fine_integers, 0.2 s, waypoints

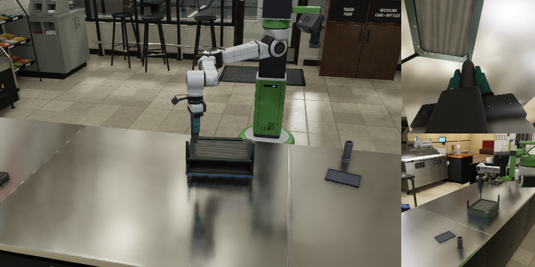R 902 -312 234, 0 0 -100, 90 44 0, 32. Base. Camera 2366 3 965, -87 -17 -45, -19 98 -1
90234,-31173,23438,16563,26622,-12,3242,0,0,0

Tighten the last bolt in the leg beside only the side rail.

90221,-31171,22905,16434,26743,-39,2209,-27,-4,-10
